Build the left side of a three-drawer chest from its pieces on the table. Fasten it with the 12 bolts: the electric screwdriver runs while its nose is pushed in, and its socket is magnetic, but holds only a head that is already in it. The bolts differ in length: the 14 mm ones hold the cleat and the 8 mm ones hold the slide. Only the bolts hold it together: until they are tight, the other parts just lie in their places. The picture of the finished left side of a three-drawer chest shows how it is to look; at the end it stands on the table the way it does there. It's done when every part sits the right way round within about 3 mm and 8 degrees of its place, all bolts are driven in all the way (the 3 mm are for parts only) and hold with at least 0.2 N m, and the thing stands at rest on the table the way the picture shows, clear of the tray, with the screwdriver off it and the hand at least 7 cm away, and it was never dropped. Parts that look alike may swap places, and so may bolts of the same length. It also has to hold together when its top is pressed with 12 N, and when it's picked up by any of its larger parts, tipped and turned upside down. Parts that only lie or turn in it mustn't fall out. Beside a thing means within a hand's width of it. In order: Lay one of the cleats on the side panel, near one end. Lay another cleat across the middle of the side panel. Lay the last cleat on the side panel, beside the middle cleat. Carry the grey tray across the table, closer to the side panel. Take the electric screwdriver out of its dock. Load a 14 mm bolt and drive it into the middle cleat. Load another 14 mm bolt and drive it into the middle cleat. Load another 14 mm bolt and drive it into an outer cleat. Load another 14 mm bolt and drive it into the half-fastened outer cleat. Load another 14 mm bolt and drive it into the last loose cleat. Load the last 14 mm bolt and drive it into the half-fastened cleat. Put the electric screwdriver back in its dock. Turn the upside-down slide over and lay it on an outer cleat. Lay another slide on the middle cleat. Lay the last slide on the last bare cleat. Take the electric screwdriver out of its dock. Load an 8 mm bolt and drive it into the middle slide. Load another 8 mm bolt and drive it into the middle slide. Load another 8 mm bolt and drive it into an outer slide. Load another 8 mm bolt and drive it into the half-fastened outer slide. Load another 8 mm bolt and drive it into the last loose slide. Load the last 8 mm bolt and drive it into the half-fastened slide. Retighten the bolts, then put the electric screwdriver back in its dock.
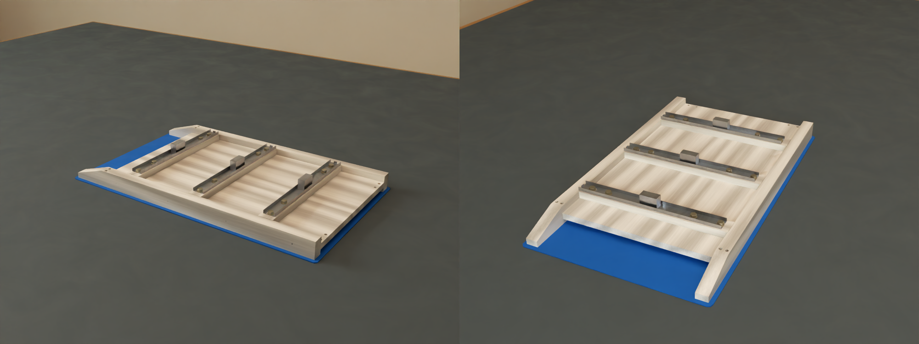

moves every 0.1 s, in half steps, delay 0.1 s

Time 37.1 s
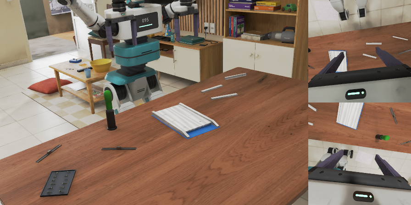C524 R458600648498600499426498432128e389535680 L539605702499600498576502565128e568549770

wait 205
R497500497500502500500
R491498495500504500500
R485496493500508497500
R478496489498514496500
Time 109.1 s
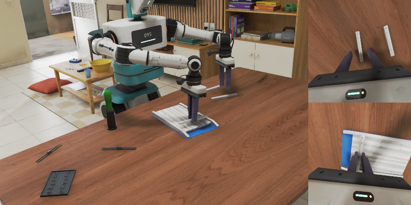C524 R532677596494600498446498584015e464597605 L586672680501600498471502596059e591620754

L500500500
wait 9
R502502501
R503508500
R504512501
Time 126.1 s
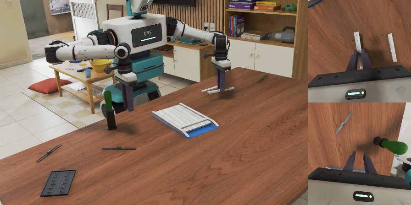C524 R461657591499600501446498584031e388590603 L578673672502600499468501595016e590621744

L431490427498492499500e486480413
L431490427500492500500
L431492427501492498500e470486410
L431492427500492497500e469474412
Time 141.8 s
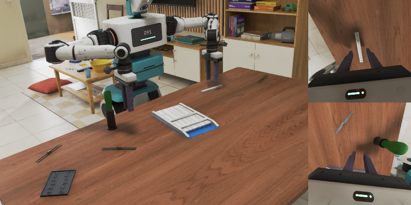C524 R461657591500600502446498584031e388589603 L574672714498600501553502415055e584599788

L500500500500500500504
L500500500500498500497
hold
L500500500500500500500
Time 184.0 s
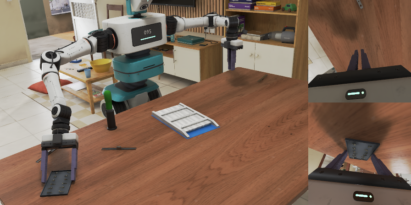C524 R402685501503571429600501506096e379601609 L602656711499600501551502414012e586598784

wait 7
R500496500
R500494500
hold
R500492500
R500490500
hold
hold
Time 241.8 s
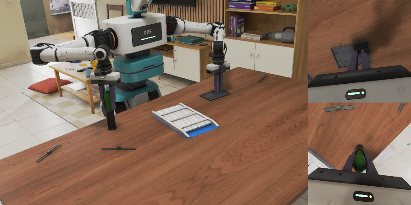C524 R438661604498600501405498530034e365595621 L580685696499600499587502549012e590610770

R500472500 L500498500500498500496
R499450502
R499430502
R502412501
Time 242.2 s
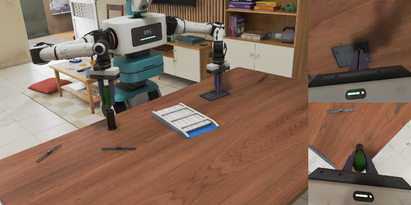C524 R437655604498600501405498530034e365594621 L580685696499600499587502550005e590610770

R503400500 L499500502
R503396500 L498500506
R509402505500496500500 L498500506
R540426515500484500500 L498500506
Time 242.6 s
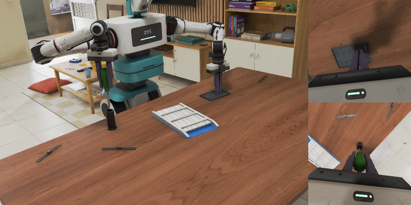C524 R438634604499600501405498530034e369592617 L580685696499600499587501550005e590610770

R572456523502474501500 L499502504
R589480530500468503500e587468442 L499504502
R594494537500464500500 L500504500e499500502
R596500538500462497500e590474457
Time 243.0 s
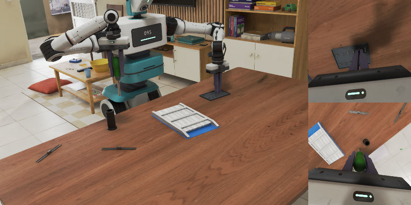C524 R451623609497600501401497513034e384587606 L580685697499600499587501550005e589610771

R596504538500462497500
R596506535500464497500e594474474
R598500535501464498500
R599500538500462497500e600476489
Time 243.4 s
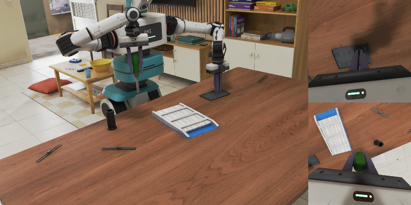C524 R476623618497600499402497481034e405580597 L580685697499600499587501550005e589610771

R597502539500462497500e597470499
R599498538500464497500e595464508
R599494538500464497500
R596496535500462497500
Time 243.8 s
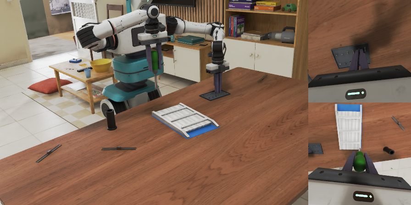C524 R498623627498600499411498454034e428573597 L580685697499600499587501550005e589610771

R594498534500462497500
R597500533500464497500e592494530
R596500535501464498500
R585500532498468499500
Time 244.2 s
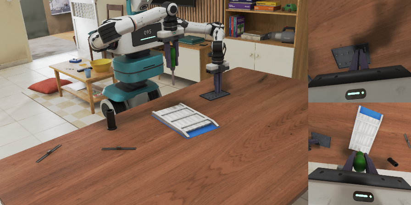C524 R519623635498600499427498431034e450572602 L580685697499600499587501550005e589610771

R571502527500474497500
R548502517500482497500
R528500507500490497500
R512500502
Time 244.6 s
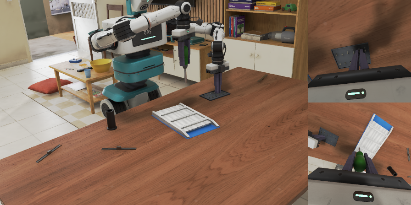C524 R532624640498600498441497420034e465572609 L580685697499600499587501550005e589610771

hold
R501498498500500500500
hold
hold
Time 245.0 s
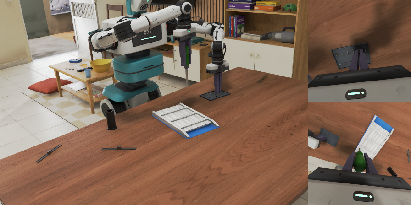C524 R534624641499600498441498419034e466572610 L580685697499600499587501550005e589610771

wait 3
L497502500500500500497
hold
hold
L500502500499502502508
L502502501500500500497
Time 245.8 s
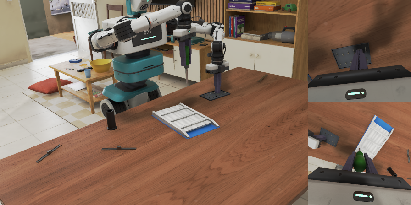C524 R533624641499600498441498419034e466572610 L579685697499600499587502550002e589610771

hold
R500500500 L502502501500500500500
L502502501500500500508
L502502501500500500500
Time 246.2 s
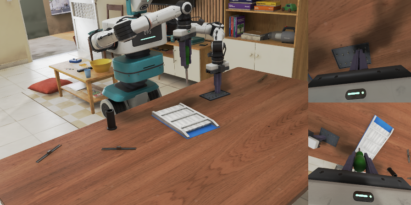C524 R533624641499600498441498419034e466572610 L579685697499600498587502549002e589610771

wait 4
L502502501500500500508
hold
hold
hold
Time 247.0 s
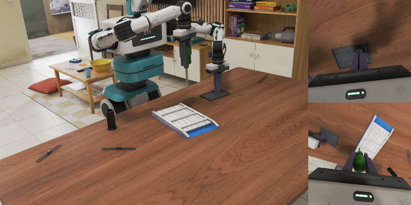C524 R533624641499600498441498419034e466572610 L579685697498600498587502549002e589610771

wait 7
R503498503 L502496501500500500490
R508498509 L502488501
R517498517 L500466497498498499500
R530498527 L497442495496494502500
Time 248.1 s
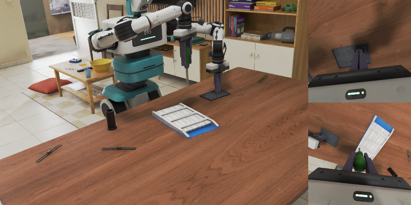C524 R534624641499600498441498419034e467572610 L579684697498600498587502549002e589610771

R539506532 L490442487490482510500
R540518533 L479460475482464519500
R534532528 L474478466477454528500
R524540518 L474486466476452532500
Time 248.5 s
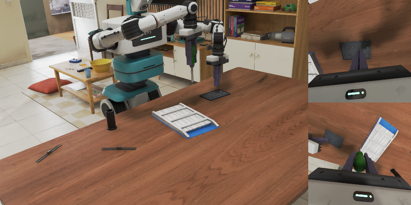C524 R542626648499600498441498419034e474572616 L577673694493599490578512561002e589607774

R514536509 L474490466478450533500
R505524504 L471490466481452536500
R500512503 L471488466481454539500
L474488466483454543500
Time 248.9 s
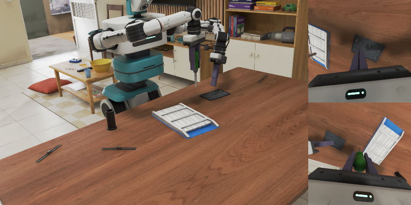C524 R545633650499600498441498419034e477576618 L571671687476592468544540581002e586605782

L474488466486456545500
L473488467487460547500
L473488470489462548500
L476488470492464550500
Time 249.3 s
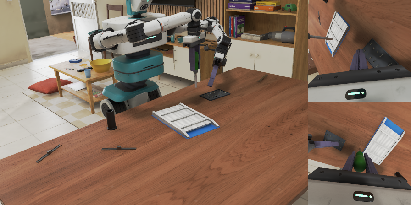C524 R545634651499600498441498419034e477577618 L565668679461576448499556583002e584605786

L477488468494466552500
L474486468494470555500e500508497
L474484468495472556500
L476484470497476557500
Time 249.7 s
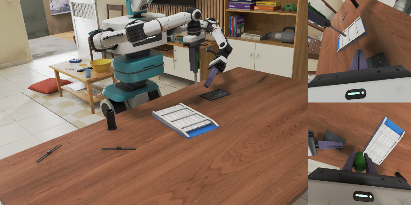C524 R545634651499600498441498419034e477576618 L559665672450555433456551574002e583606787

L475484471497480560500
L476482470497482560500
L473486467500486557500e493556484
L466496459501490552500
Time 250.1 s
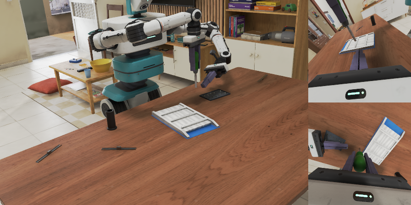C524 R545634651499600498441498419034e477576618 L554662666443529423427525564002e583613784

L463506454499494538500e483578470
L463514451499496523500e479576469
L468518460
L479512472500498503500e487534481
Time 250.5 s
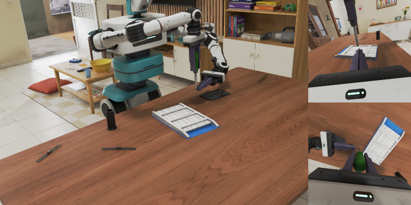C524 R545634651499600498441498419034e477576618 L546663656440512421420501560002e580629778

L487506484
hold
hold
hold
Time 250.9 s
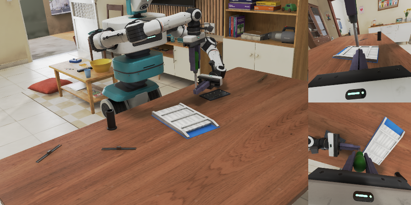C524 R545634651499600498441498419034e477576618 L543665652441511420420500559002e578634775

L500500500
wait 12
R497502500
R496508499
R496510499
R497510500
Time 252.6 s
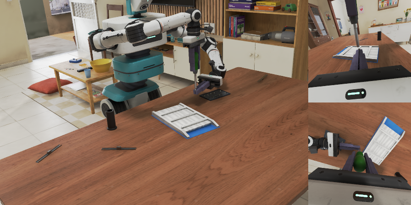C524 R545635650499600498441498419034e477577617 L543665652441511420420500559002e578634775

R497508500
R497504500
R500502500
R501502498
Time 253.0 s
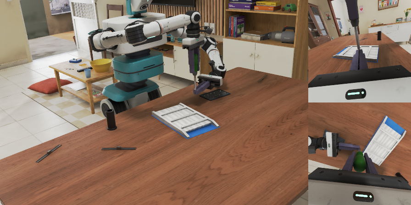C524 R544637650499600498441498419034e477578617 L543665652441511420420500559002e578634775

R501502498
R502502501
R500500503
R499502504
